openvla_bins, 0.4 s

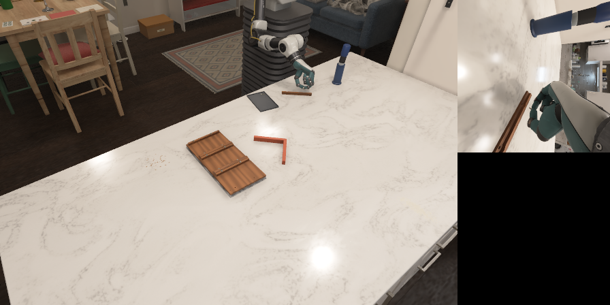R 360 -303 1526, -14 99 3, 99 14 -7, 0, tips 18 40 107, 19 53 108, 6 43 72, -10 41 64, -21 40 58. Base. Camera 832, -1 -74 -67

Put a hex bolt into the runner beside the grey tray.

131 132 134 80 119 129 1 128 128 128 128 128 128 128 128 128 128 128 128 128 128 128 128 128 128
